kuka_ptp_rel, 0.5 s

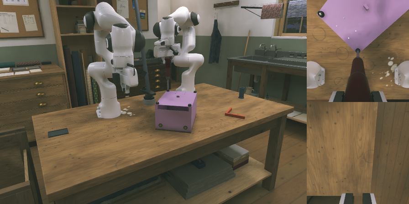R joints -37 3 27 116 -1 62 -100, 611 -461 330, 0 0 -100, 100 0 0, 13. L joints 40 -28 17 139 9 69 52, 264 10 378, 0 0 -100, -1 -100 0, 36. Camera 1519 -845 592, -82 48 -32, 51 86 -3

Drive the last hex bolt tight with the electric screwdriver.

L: GRIP(26.7)
